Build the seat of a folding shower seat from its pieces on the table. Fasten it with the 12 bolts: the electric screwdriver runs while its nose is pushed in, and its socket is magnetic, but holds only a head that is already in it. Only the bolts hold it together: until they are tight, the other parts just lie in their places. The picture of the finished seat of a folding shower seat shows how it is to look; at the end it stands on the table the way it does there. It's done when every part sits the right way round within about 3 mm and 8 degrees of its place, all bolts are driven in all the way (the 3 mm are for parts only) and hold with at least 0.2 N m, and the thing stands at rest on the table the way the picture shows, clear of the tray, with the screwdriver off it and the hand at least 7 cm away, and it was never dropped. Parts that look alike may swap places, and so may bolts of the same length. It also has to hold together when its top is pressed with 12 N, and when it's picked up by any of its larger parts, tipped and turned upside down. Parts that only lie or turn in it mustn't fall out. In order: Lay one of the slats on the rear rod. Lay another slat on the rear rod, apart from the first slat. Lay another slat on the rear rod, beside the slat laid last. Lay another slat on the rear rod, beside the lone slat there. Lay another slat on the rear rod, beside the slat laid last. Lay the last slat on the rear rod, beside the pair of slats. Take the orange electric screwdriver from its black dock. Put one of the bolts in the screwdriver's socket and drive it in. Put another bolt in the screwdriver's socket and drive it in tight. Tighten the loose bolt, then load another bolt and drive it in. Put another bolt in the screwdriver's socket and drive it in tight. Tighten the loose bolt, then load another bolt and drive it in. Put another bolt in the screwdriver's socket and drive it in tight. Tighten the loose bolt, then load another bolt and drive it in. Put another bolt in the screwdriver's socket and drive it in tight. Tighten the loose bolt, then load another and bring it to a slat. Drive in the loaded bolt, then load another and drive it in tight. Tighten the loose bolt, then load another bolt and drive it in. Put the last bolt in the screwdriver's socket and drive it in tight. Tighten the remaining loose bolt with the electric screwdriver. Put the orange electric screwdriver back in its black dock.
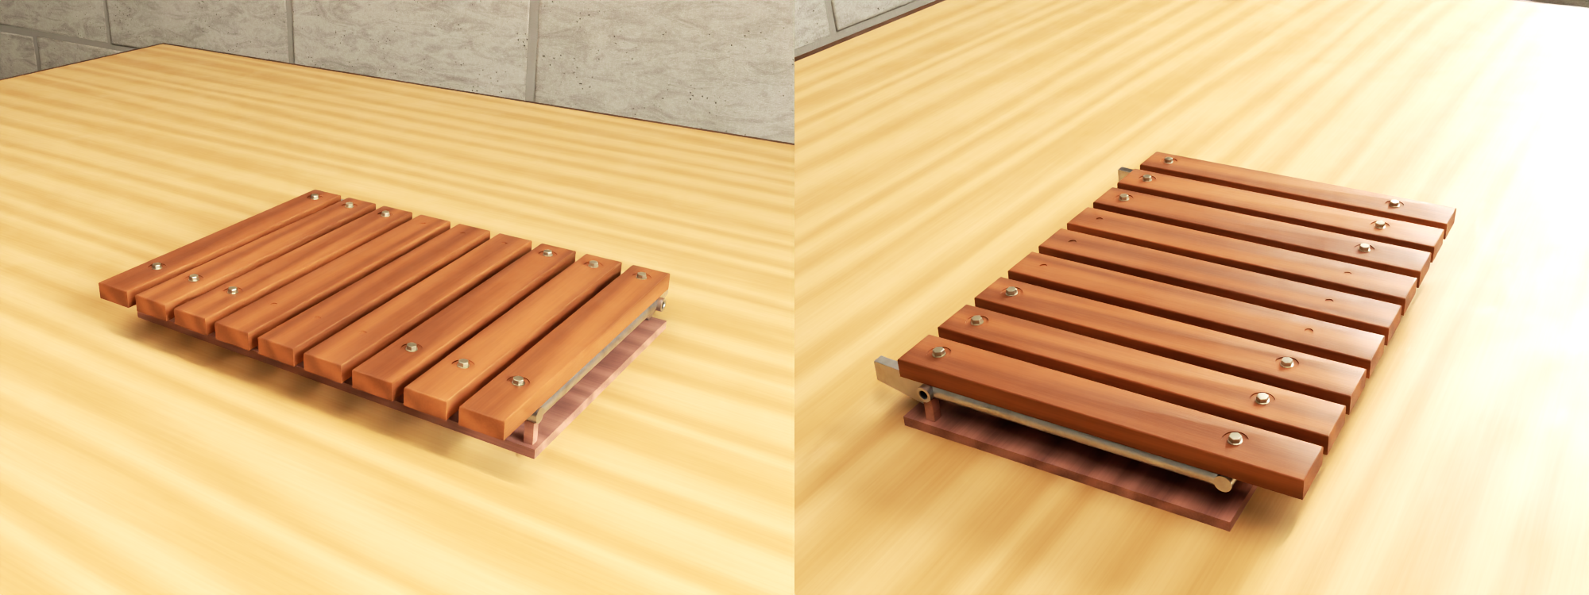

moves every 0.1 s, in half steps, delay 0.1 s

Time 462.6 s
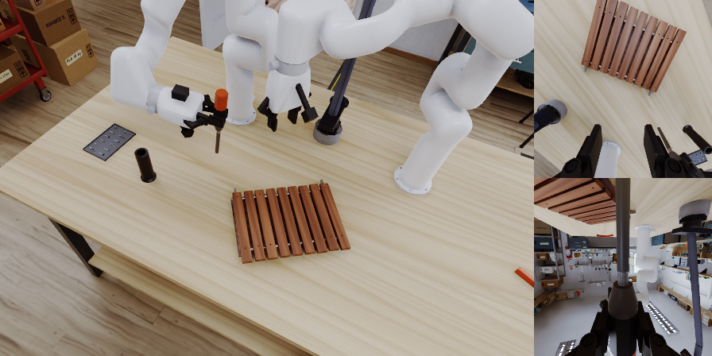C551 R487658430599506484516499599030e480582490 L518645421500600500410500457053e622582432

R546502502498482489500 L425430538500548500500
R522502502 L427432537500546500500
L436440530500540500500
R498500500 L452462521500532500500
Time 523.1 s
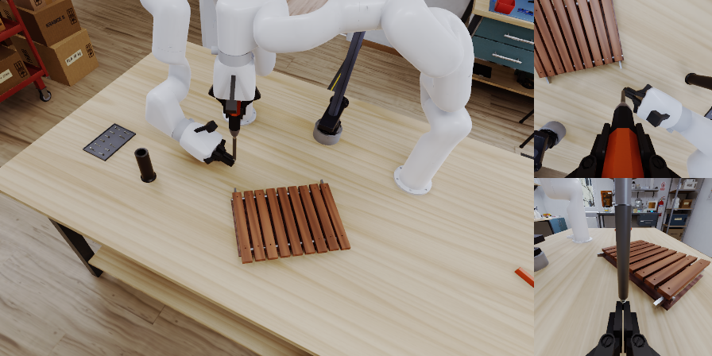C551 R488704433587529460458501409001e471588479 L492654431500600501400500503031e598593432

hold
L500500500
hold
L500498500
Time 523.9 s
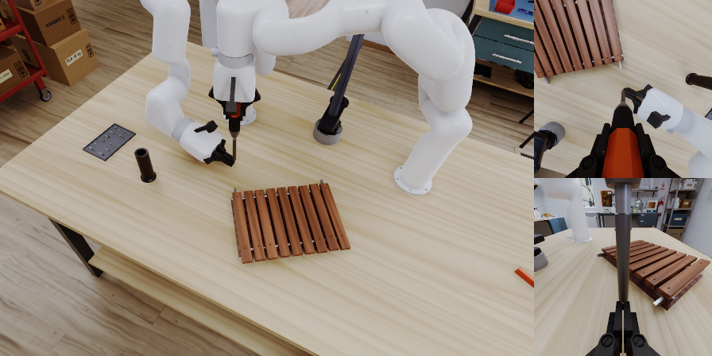C551 R488704433587529460458501409001e471588479 L491655431500600501400500503031e598593431

hold
hold
hold
hold
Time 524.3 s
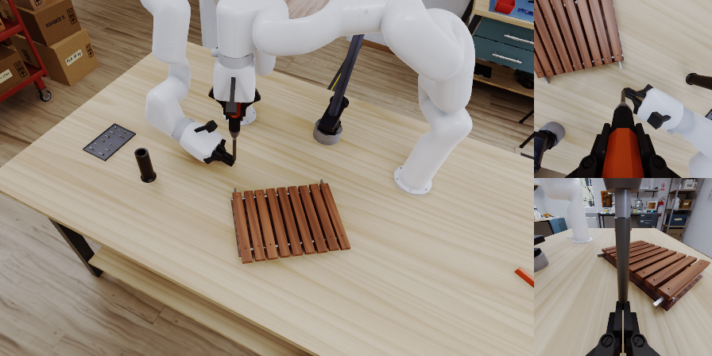C551 R488704433587529460458501409001e471588479 L491655431500600501400500503031e598593431

hold
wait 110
R500502500500500500514
R500502500500500500507
hold
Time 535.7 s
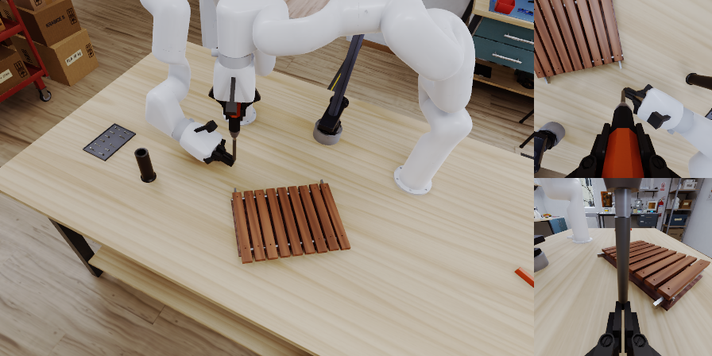C551 R488704433587529460458501409013e470588478 L491654431500600501400500503031e598593431

hold
R496498501
R478492511
R458488521 L500496500
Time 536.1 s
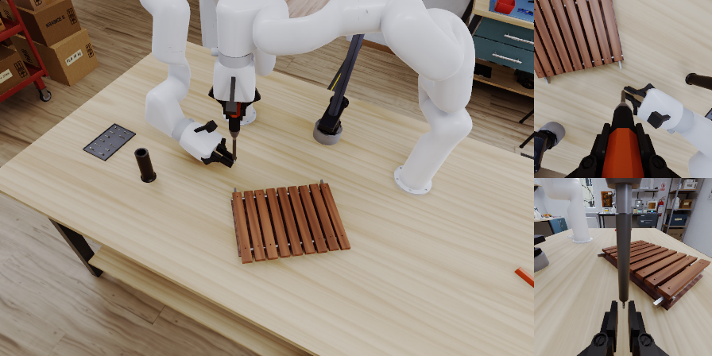C551 R487704434587529460458501409013e470588479 L491654431500600501400500503031e598593431

R440488531505500509500 L502488500
R433490538510500516503 L507480497
R420496546516500527500 L524480492
R408502554521500534500 L546490481
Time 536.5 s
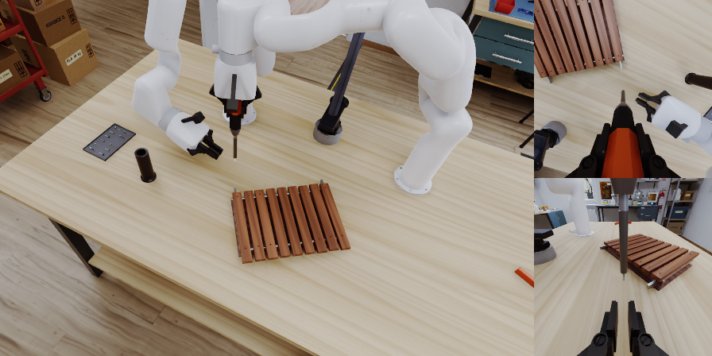C551 R472702442583541461457502410014e472585487 L494652430500600501400500503031e600592431

R402500555522500538497 L573498474
R398500552524498540494 L595500467
R397500548524498540500 L603498466
R395500546523498542500 L607500465
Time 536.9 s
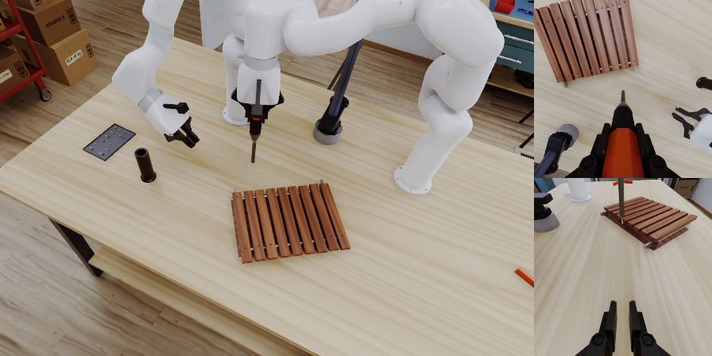C551 R451702452568567470456504410008e478582496 L512652425499600501400499503031e618583431

R396500542524500540500 L605500463
R395498533524500540500 L606500461498500498500
R389498522525500543500 L606502461
R387498512523500542500 L597502465500500498500
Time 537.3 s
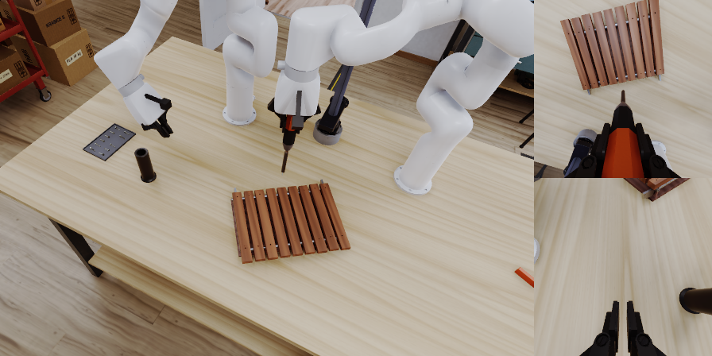C551 R429701460545588482454505411009e480581500 L534653417500600500400500503031e639580435

R389500498523500542500 L575504474
R388500490524500540500 L551512484
R389498482523500542500 L526522492
R389498482523500542500 L509526495
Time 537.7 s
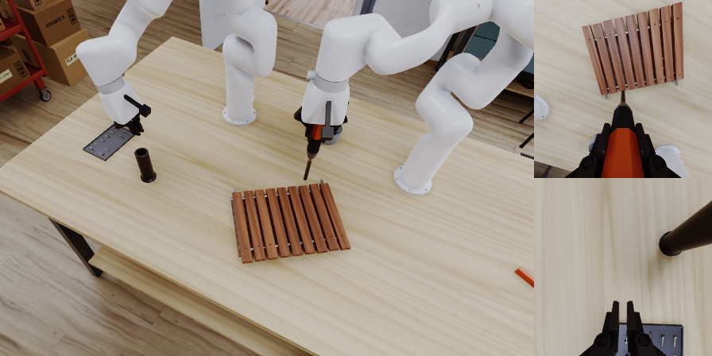C551 R406701458518598497452506412009e477582495 L546656413500600501400500503031e649580437

R392498480521500542500 L500516500
R398500477520500538500e478518446
R421514485516500529500
R451528488511498520500
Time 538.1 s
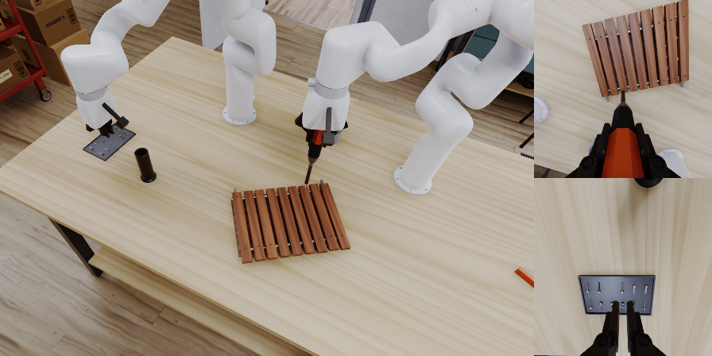C551 R387701455495599510450506413009e473584487 L546658413501600500400501503031e649580437

R474540498
R494538497
R502524500
hold
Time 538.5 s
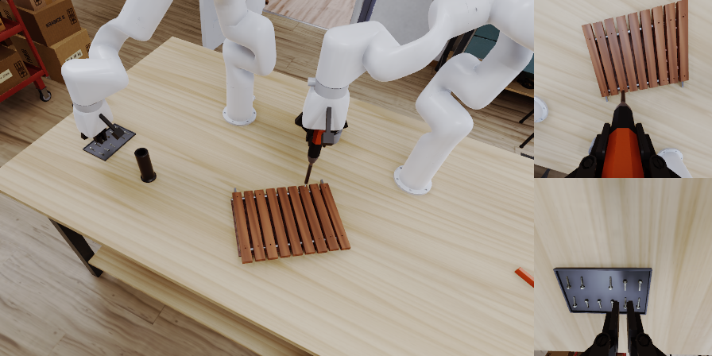C551 R383708454489598513451506413009e469588480 L546658413501600500400501503031e649580437

R500500500
hold
R500502500
hold
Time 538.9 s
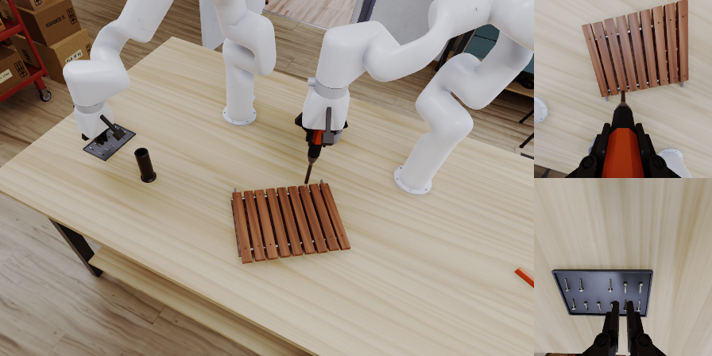C551 R382708454488598513451505413009e469588480 L546658413501600500400501503031e649580437

hold
hold
hold
hold
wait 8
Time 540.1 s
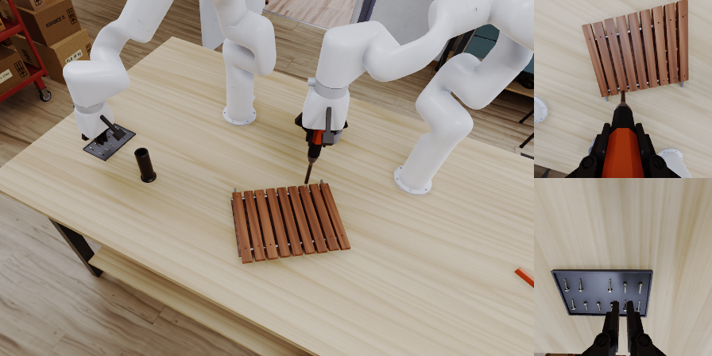C551 R382708454488598513451505413009e469588480 L546658413501600500400501503031e649580437

hold
hold
hold
hold
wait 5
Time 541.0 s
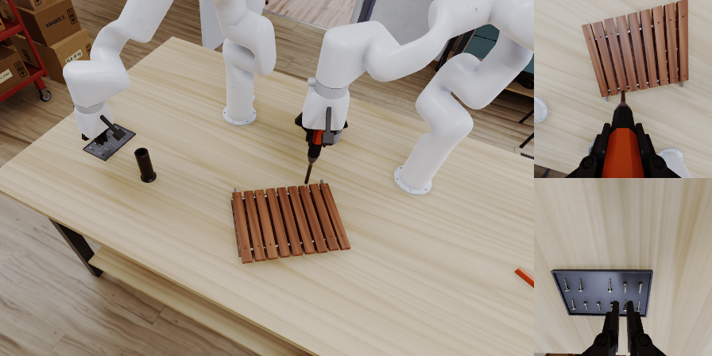C551 R382708454488598513451505413009e469588480 L546658413501600500400501503031e649580437

hold
hold
hold
hold
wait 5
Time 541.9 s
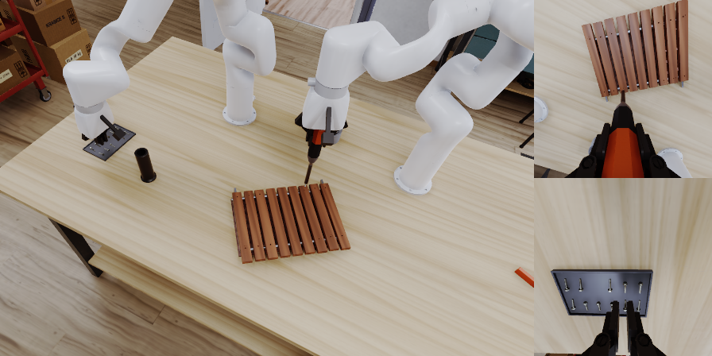C551 R382708454488598513451505413009e469588480 L546658413501600500400501503031e649580437

hold
hold
hold
hold
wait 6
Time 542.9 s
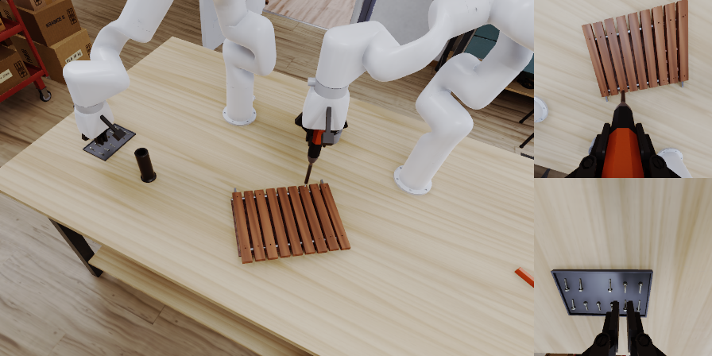C551 R382708454488598513451505413009e469588480 L546658413501600500400501503031e649580437

hold
hold
hold
hold
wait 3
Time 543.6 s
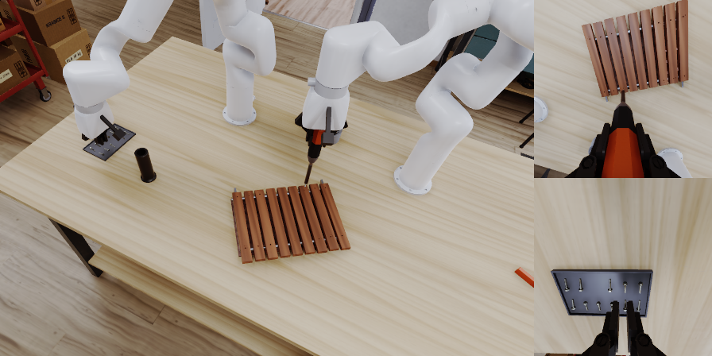C551 R382708454488598513451505413009e469588480 L546658413501600500400501503031e649580437

hold
hold
hold
hold
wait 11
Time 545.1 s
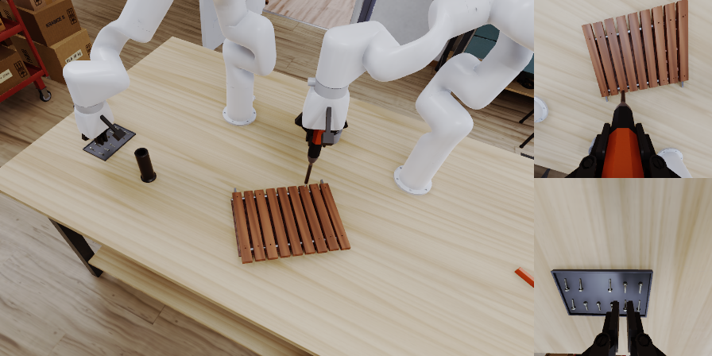C551 R382708454488598513451505413009e469588480 L546658413501600500400501503031e649580437

hold
hold
hold
hold
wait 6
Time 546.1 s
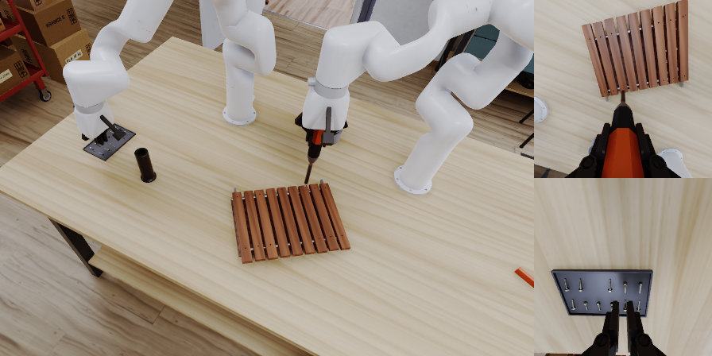C551 R382708454488598513451505413009e469588480 L546658413501600500400501503031e649580437

hold
hold
hold
hold
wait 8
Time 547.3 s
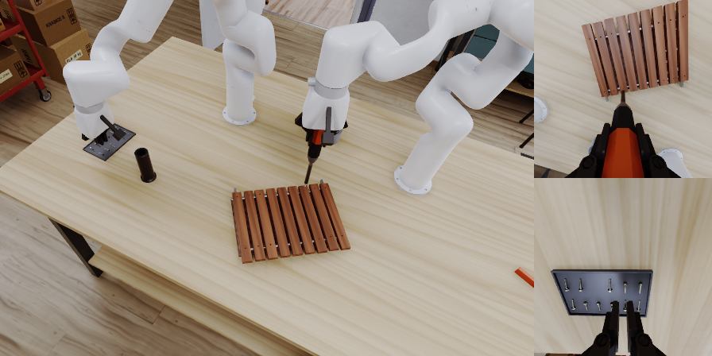C551 R382708454488598513451505413009e469588480 L546658413501600500400501503031e649580437

hold
hold
hold
hold
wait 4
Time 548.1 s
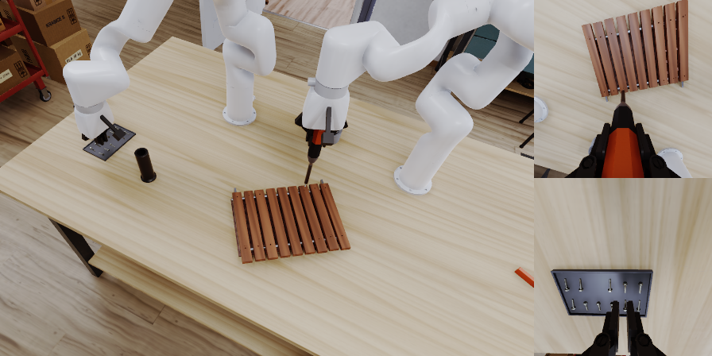C551 R382708454488598513451505413009e469588480 L546658413501600500400501503031e649580437

hold
hold
hold
hold
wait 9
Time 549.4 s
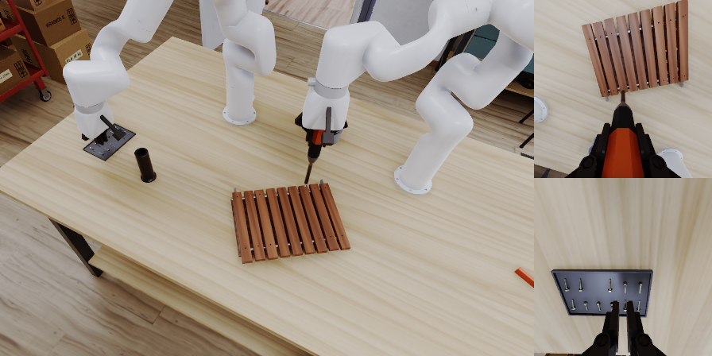C551 R382708454488598513451505413009e469588480 L546658413501600500400501503031e649580437

hold
hold
hold
hold
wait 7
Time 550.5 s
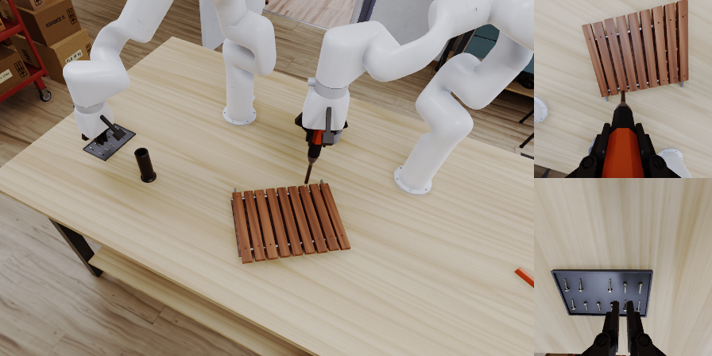C551 R382708454488598513451505413009e469588480 L546658413501600500400501503031e649580437

hold
hold
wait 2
L500502498
L498504498
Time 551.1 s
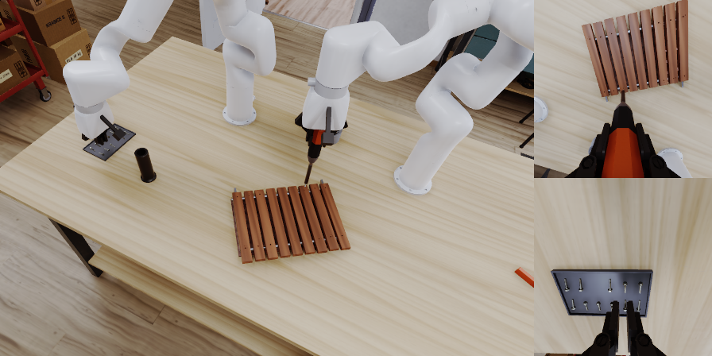C551 R382708454488598513451505413009e469588480 L546658413500600500400500503031e649580437

L500506498
L500504500
L500504500
L498504500
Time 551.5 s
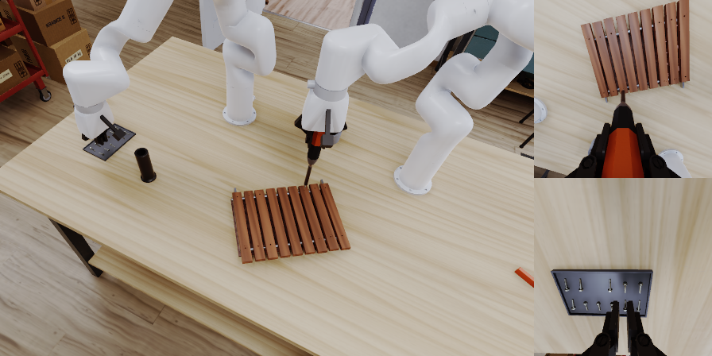C551 R382708454488598513451505413009e469588480 L546659413500600500400500503031e648580437

L500506498
L500506498
L500504498
L498504500
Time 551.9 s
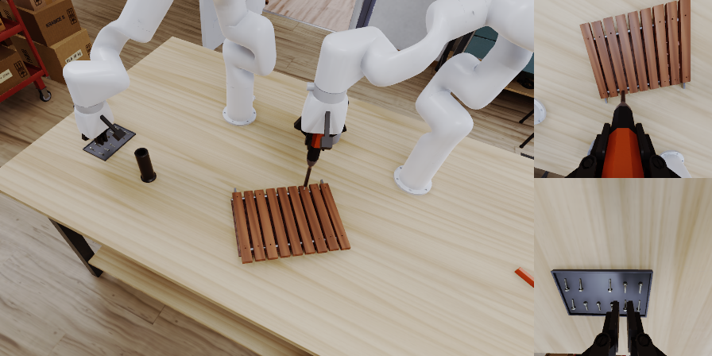C551 R382708454488598513451505413009e469588480 L546661413501600500400501503031e648580437

L498504500
L500506500
hold
hold
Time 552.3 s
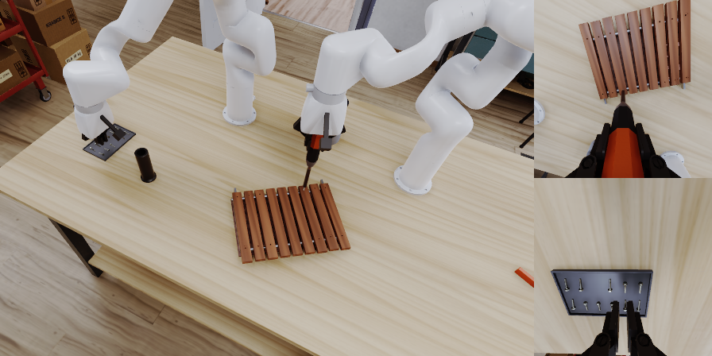C551 R382708454488598513451505413009e469588480 L545661413501600500400501503031e647580437

hold
hold
hold
hold
